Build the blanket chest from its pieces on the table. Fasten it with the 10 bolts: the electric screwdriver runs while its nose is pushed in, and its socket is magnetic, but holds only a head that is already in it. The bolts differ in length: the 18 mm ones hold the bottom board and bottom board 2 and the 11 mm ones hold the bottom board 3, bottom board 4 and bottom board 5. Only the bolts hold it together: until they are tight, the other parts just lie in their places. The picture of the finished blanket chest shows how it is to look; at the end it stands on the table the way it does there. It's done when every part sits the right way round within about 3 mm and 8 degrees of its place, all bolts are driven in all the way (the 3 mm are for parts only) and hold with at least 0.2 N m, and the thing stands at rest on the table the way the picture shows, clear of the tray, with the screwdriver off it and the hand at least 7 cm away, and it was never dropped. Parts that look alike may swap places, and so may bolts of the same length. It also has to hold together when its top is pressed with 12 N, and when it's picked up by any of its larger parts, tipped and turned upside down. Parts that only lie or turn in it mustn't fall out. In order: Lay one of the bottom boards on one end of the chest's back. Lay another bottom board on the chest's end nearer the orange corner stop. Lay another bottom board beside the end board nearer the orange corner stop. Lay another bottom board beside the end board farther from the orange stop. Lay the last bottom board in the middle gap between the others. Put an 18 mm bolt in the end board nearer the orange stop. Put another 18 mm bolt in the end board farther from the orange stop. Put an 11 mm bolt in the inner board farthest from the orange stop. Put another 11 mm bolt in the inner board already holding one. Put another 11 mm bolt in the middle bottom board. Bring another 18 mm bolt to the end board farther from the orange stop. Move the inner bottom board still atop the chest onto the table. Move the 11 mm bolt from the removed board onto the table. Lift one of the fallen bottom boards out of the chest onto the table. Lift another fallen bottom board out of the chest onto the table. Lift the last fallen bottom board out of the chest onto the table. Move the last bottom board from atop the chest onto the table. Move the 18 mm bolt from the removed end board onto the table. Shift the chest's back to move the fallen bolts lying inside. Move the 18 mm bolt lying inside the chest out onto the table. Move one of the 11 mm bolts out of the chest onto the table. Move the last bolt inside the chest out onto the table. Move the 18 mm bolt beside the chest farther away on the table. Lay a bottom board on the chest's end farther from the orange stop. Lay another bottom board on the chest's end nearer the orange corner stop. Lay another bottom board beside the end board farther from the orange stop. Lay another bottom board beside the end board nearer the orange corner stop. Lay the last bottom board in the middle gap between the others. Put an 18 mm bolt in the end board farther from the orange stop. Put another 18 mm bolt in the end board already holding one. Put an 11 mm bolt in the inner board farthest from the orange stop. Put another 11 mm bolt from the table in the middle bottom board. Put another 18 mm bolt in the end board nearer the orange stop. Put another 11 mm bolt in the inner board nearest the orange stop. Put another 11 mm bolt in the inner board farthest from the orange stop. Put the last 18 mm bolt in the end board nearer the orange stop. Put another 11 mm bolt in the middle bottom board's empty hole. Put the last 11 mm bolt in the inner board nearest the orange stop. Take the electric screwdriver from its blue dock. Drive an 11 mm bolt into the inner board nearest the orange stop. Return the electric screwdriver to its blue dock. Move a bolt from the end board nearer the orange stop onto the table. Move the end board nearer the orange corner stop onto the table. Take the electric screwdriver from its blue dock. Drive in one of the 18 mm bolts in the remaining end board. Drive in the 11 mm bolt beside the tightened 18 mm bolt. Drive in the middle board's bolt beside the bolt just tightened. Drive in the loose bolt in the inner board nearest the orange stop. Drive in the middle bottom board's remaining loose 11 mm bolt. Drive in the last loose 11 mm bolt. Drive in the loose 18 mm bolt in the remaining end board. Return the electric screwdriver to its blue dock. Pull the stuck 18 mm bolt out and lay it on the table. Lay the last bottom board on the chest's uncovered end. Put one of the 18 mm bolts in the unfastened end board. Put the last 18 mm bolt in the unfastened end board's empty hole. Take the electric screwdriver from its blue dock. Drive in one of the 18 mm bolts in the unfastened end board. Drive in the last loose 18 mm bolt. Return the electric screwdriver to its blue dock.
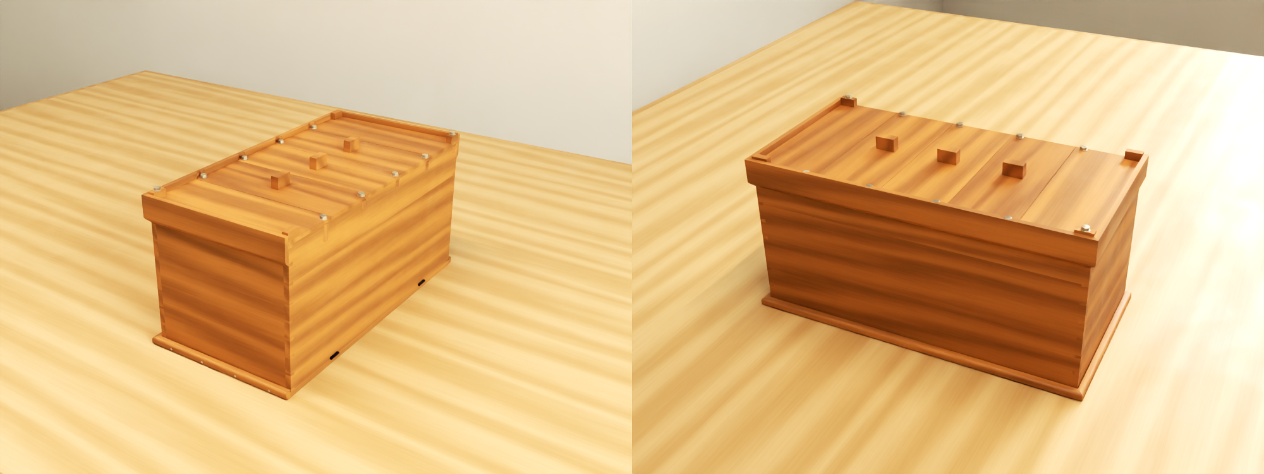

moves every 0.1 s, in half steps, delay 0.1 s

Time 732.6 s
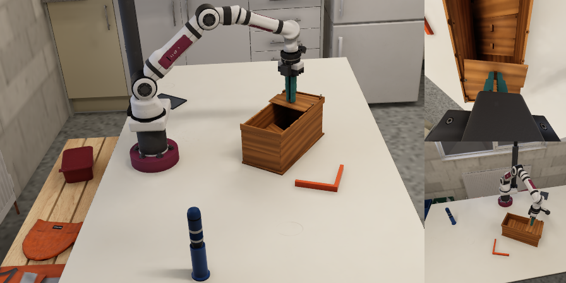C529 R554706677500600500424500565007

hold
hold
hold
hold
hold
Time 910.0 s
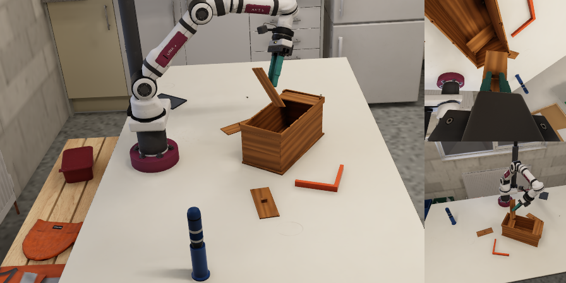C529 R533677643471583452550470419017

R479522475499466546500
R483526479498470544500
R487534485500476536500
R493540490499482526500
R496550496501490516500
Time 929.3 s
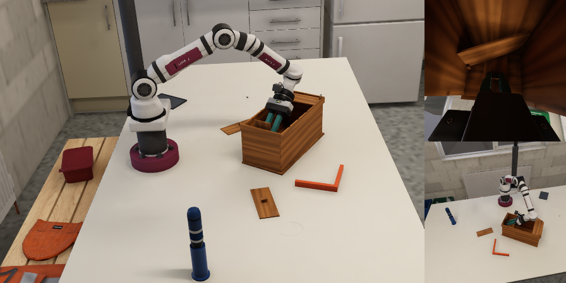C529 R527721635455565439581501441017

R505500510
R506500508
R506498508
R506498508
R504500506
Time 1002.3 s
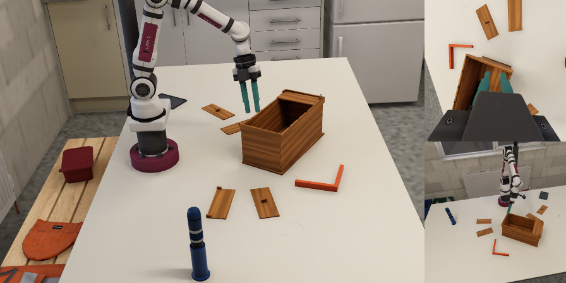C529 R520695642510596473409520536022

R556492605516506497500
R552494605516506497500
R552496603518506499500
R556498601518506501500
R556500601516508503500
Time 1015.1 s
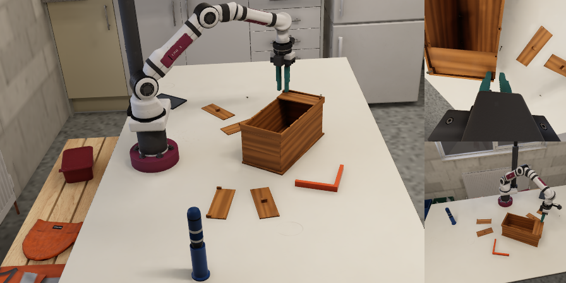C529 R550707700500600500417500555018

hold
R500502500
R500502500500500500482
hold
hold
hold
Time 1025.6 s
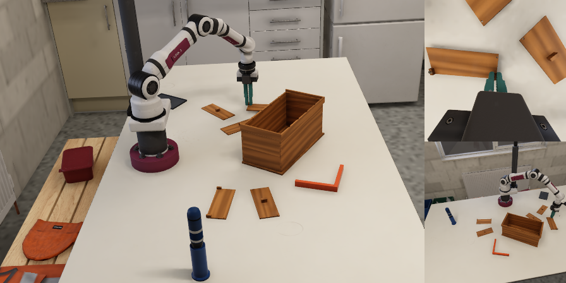C529 R520742749500600501402500522005

R500508500
R500506500
R500504500500500500509
hold
R500500500500500500515
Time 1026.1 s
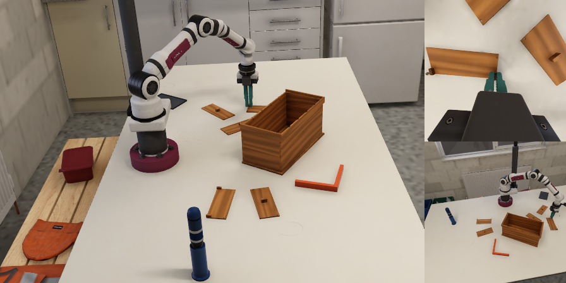C529 R520744749500600501402500522005

R500500500500500500513
hold
hold
hold
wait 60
R500496500
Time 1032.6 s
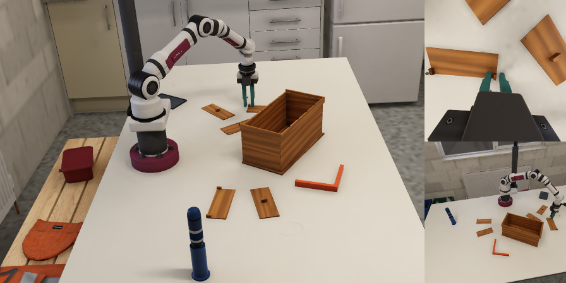C529 R520744749500600501402500522018

R498488500
R502480500500498500500
R506472500500494498500
R514468499498486496504
R522472499496474492500
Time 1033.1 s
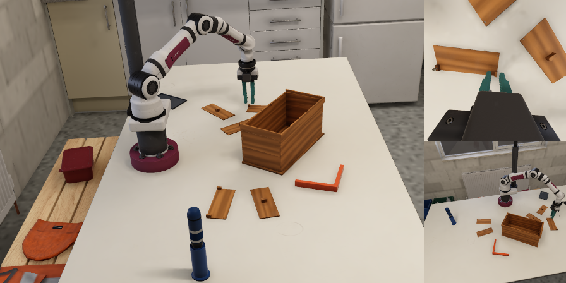C529 R521739749501600501402501519018

R532484496493462490500
R540494492491452488500
R545500490491446486500
R547500487489444485500
R547500487487446487500
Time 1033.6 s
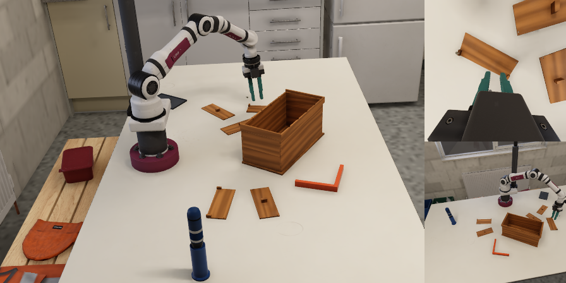C529 R530736748512599497403511479022

R547500489483446487500
R547500489481446487500
R548498491481446489500
R548500491479446491500
R548500493477446491500
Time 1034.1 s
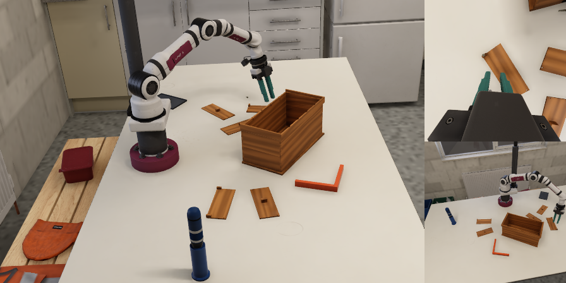C529 R542736744525596491426513434022

R546500492477450491500
R540498492477456491500
R532498494482466493500
R522500495488476497500
R512500497494488498500
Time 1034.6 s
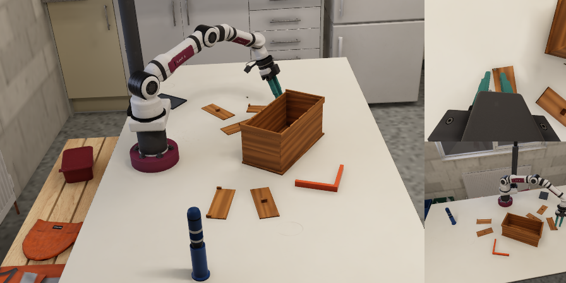C529 R552736742535592485458501409022

R506498500
hold
hold
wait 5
R500500500500498500500
hold
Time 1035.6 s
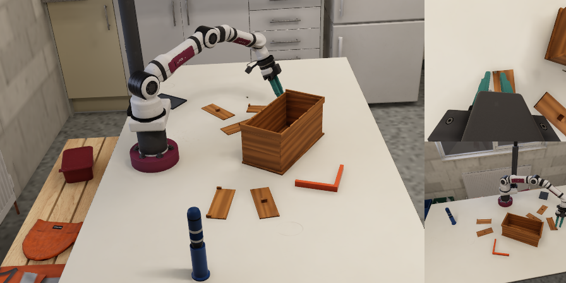C529 R553736742536592485461500408022

hold
R500500500
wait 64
R500500500500500500491
R500502500
R500504500
R500508500
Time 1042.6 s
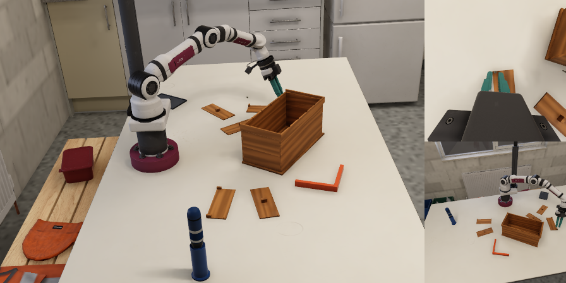C529 R553736742536592485462500408013

R502512500
R504516498
R504518498
R502516498
R500512500
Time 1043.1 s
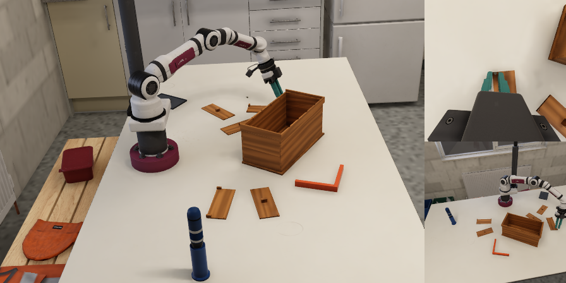C529 R554740742536592485462500408013

R500510500
R500506502
hold
hold
R500500500500500500487
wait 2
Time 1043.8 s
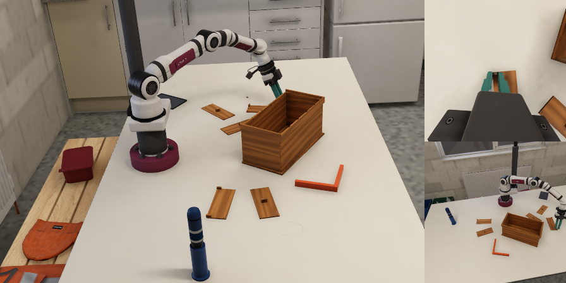C529 R554742742536592485462500408013

hold
hold
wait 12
R500498500
R500494500
R500492500
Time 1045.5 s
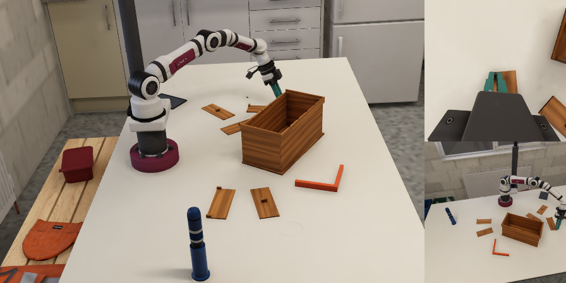C529 R554741742536592485462500408006

R500492500
R500490500
R500490500
R502490500
R502490500
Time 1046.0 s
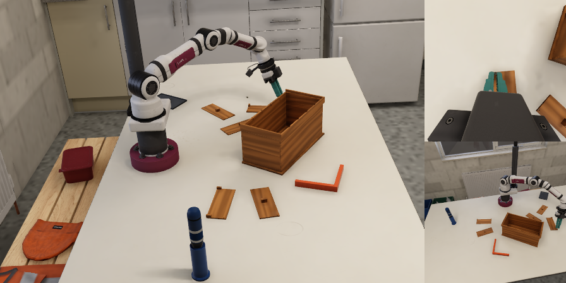C529 R554739742536592485462500408006

R500486500
R500484500
R500486500
R500492500
hold
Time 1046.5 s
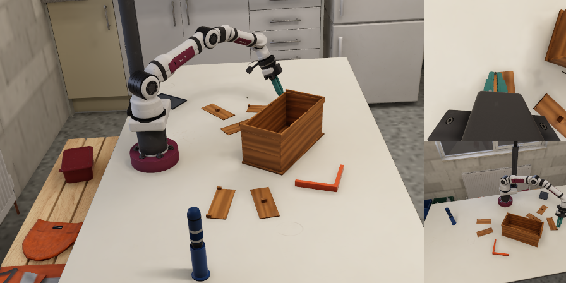C529 R554736742536592485462500408006

hold
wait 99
R498498500502502500500
R494494500504502502500
R488490505512504505500
R479490511525508509500
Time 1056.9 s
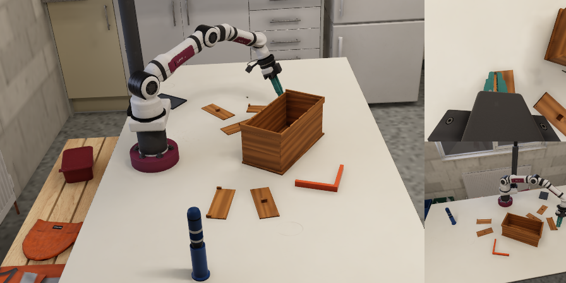C529 R553734742535593488460503408006

R467494518535512514500
R453498525543516520500
R443498527547518523500
R440496529548518527500
R436496532546518532500
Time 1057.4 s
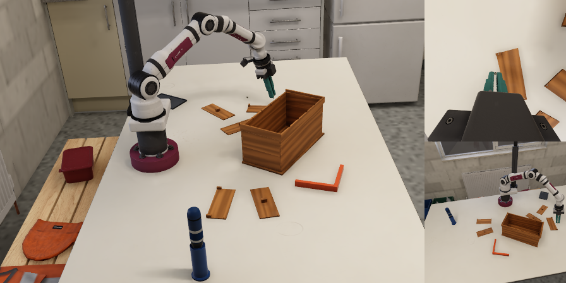C529 R542733748522596516447525419006

R428498534544518536500
R422500532540518538500
R420500530538516540500
R420500530538514544500
R424502532537514546500
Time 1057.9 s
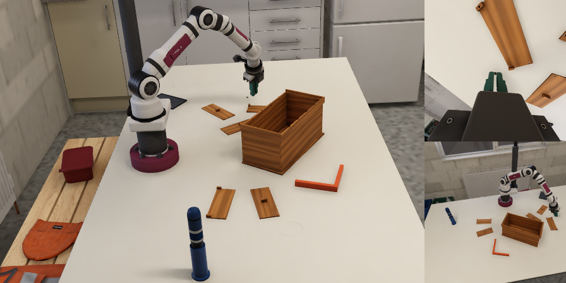C529 R523733756498588548426531440006

R430506532533512548500
R437510527531510550500
R443516523529508553500
R449520521525506551500
R461524518520504543500
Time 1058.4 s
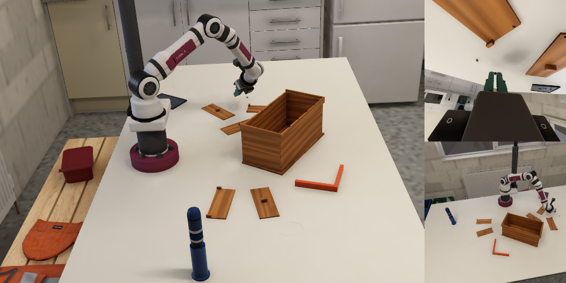C529 R507735763470565570411509454006

R473526514516504533500
R482524509509502522500
R490520505505502512500
R496516502
R500510500
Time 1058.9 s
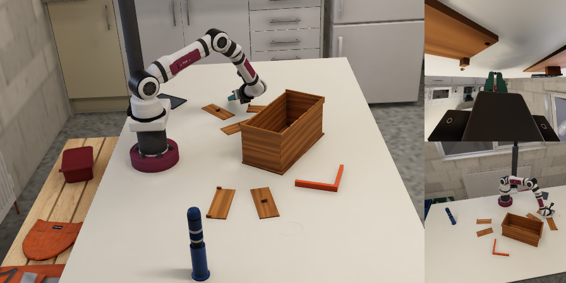C529 R501741765459550577410493457006

R500506500
hold
hold
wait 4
R500500500500500500509
hold
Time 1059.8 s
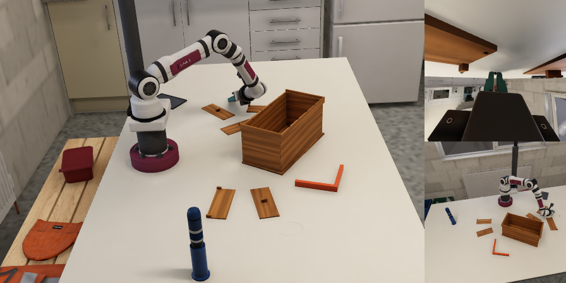C529 R501742765459550576410493457006

R500500500500500500514
R500500500500500500508
hold
hold
hold
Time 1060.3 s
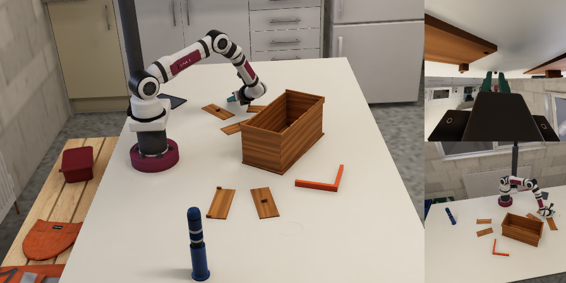C529 R501742765459550577410493457014

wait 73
R500498500
R500494500
R500488500500498498514
R504478494502496492500
R507470486501496482500
R514464471500492470500
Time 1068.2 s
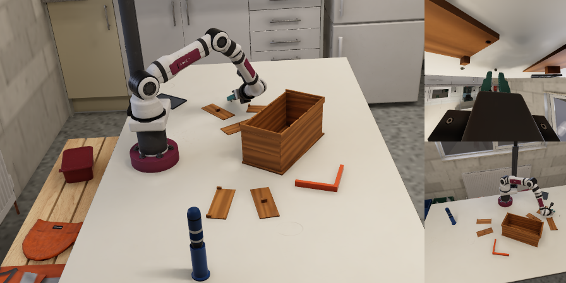C529 R502740765460551576411496456017

R522460461500488460500
R529456448499484452500
R535452440497482448500
R536452432495480448500
R536452426491476450500
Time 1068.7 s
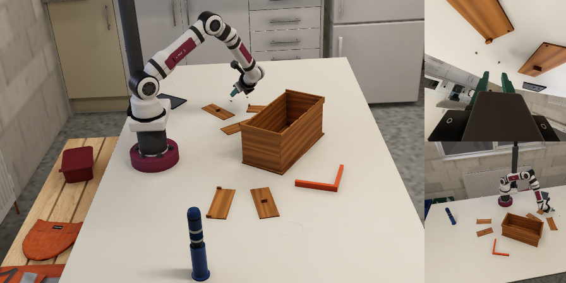C529 R508729754473563573420528447028

R542450422489474453500
R548450417488474455500
R549452415486474457500
R551452413484472461500
R551454413482472465500
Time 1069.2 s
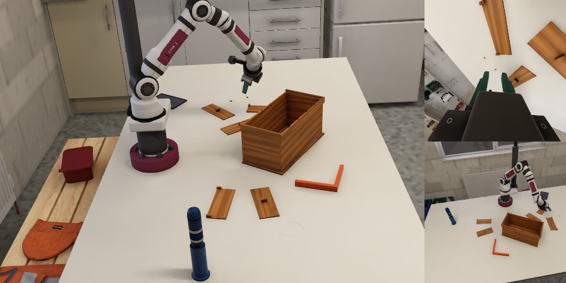C529 R519716733489577563451551429028

R551454411480472467500
R549456409480470469500
R545458407478468471500
R543462406477468473500
R543464404477468475500
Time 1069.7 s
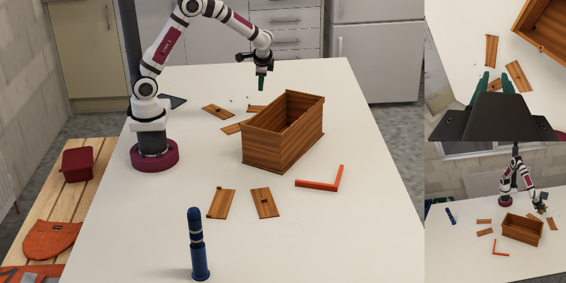C529 R531704710499587549487548413028

R545466401477466479500
R545464399475464481500
R545468399473462483500
R545474401471460486500
R545482403471456490500
